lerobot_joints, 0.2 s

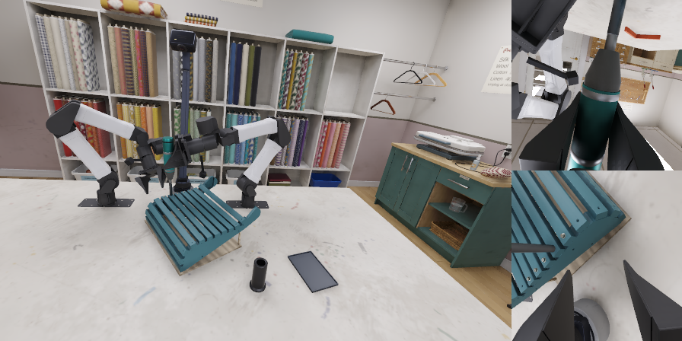R joints 115 -27 143 53 127 -66, 114 -96 101, 49 39 -78, 6 -91 -42, 62. L joints 69 -34 136 4 80 -3, 156 -32 221, 17 -95 -27, 98 17 0, 37. Camera 990 135 556, -91 18 -37, 15 98 11
{"right_j1.pos": 114.9, "right_j2.pos": -27.2, "right_j3.pos": 143.2, "right_j4.pos": 53.1, "right_j5.pos": 127.4, "right_j6.pos": -65.5, "right_grip.pos": 82, "left_j1.pos": 69.2, "left_j2.pos": -34.0, "left_j3.pos": 136.2, "left_j4.pos": 3.9, "left_j5.pos": 79.6, "left_j6.pos": -2.9, "left_grip.pos": 50}

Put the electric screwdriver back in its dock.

{"right_j1.pos": 114.9, "right_j2.pos": -27.2, "right_j3.pos": 143.2, "right_j4.pos": 53.1, "right_j5.pos": 127.4, "right_j6.pos": -65.5, "right_grip.pos": 82, "left_j1.pos": 69.2, "left_j2.pos": -34.0, "left_j3.pos": 136.2, "left_j4.pos": 3.8, "left_j5.pos": 79.6, "left_j6.pos": -2.8, "left_grip.pos": 36}
